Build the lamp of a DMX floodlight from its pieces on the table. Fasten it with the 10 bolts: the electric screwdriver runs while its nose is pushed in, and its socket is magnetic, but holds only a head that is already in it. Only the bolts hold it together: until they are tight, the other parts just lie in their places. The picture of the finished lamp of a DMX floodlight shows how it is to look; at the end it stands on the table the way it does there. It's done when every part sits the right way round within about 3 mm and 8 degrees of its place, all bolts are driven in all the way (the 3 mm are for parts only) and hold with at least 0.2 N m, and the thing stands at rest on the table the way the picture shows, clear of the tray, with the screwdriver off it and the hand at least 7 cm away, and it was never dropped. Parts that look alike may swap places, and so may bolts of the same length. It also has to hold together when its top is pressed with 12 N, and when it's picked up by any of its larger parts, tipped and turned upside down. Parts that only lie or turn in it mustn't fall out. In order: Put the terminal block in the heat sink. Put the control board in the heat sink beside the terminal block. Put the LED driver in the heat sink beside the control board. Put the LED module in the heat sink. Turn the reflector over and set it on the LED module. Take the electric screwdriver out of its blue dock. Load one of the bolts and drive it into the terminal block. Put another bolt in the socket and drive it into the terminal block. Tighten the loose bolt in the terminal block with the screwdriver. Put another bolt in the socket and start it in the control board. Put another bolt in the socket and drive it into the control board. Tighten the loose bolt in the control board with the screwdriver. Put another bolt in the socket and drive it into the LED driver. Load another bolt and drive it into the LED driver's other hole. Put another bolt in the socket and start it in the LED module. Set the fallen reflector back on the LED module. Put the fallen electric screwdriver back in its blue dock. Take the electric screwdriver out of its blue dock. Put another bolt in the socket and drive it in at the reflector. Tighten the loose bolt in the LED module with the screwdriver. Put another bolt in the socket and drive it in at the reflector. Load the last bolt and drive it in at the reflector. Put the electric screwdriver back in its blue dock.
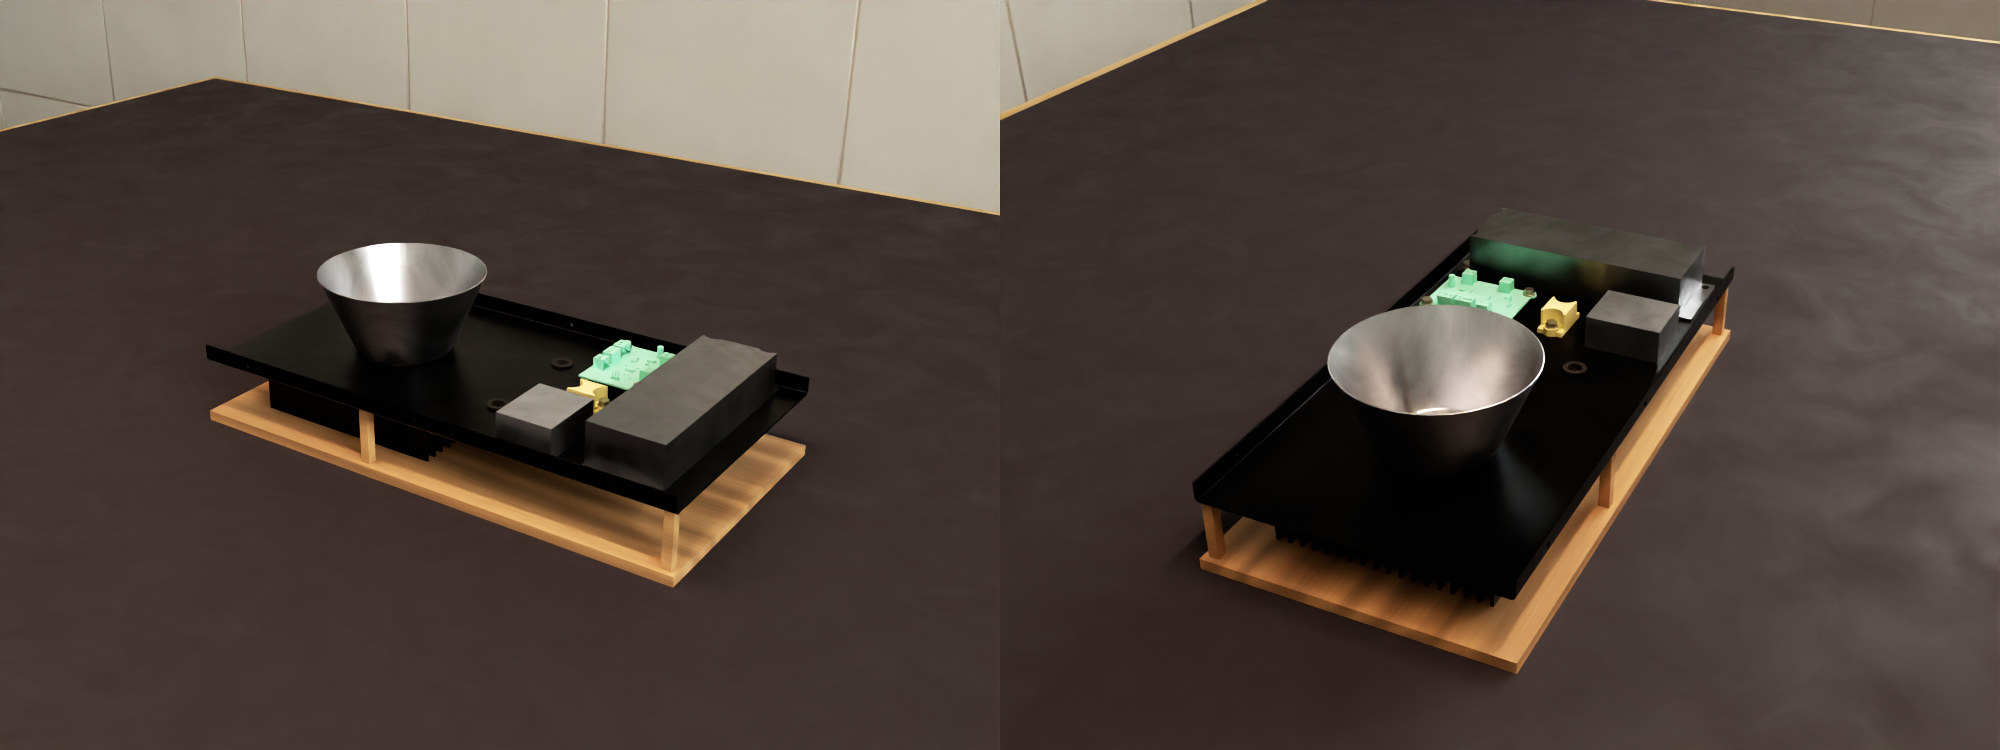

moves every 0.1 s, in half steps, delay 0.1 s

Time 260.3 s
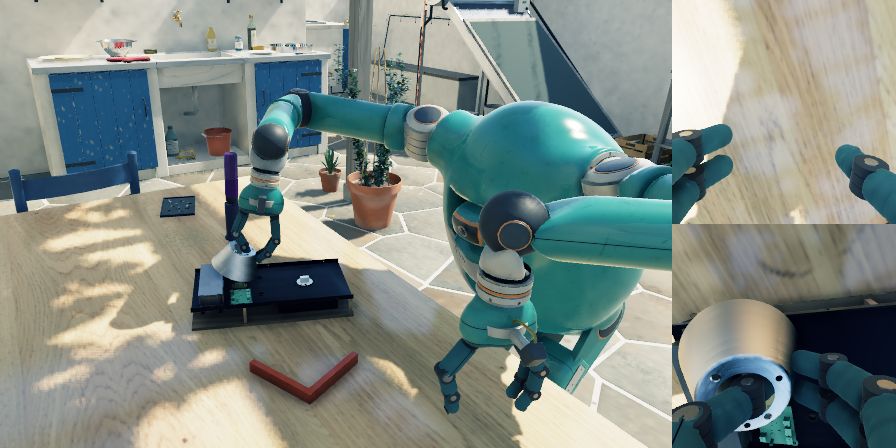C523 R458623500482598491598519510004t500491646i512512647m488512647e477564580 L548614383500600500402500480069t500544646i512458646m488457646e622555372

R500498500t500502499i500499499m500499499
R500496500t500507498i500498499m500499499
R500492500t500510497i500495499m500498498
R500490500m500496498
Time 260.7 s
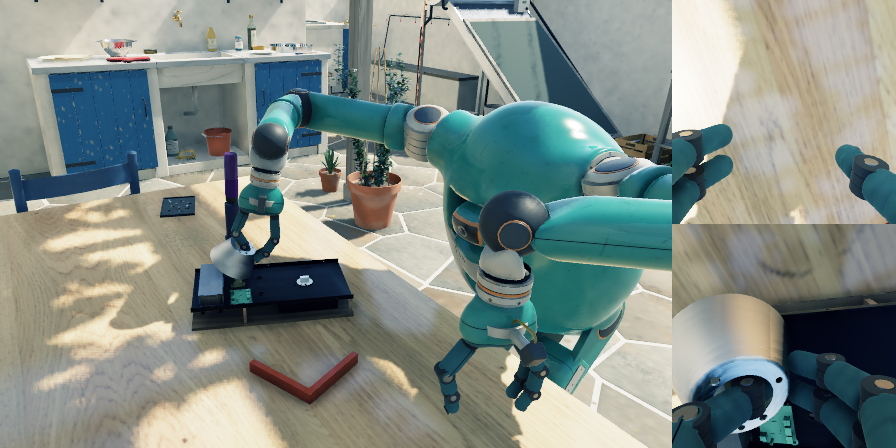C523 R458623500482598491598519510001t500492645i512511646m488509647e477564580 L548614383500600500402500480069t500544646i512458646m488457646e622555372

R500490500t500506498i500494498m500495498
R500492500t500505498
R500494500
hold
